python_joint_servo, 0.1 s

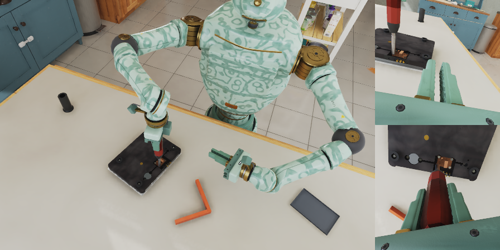R joints 114 31 -94 86 -119 113 97, 577 -163 941, 0 -1 -100, -98 -18 0, 30. L joints 88 39 -101 89 -18 58 -128, 496 18 878, -20 -97 -11, -98 21 0, 9. Torso joints 212. Base. Camera 1017 98 1671, -59 -21 -78, -39 92 4
right.servo_j([1.989, 0.545, -1.635, 1.495, -2.074, 1.968, 1.696])
right.gripper.move(0.030)
left.servo_j([1.543, 0.681, -1.771, 1.547, -0.314, 1.007, -2.233])
left.gripper.move(0.009)
torso.move(0.212)
base.move(0.000, 0.000, 0.000)

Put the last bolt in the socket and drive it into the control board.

right.servo_j([1.981, 0.546, -1.635, 1.495, -2.072, 1.963, 1.697])
right.gripper.move(0.020)
left.servo_j([1.543, 0.681, -1.771, 1.546, -0.314, 1.008, -2.232])
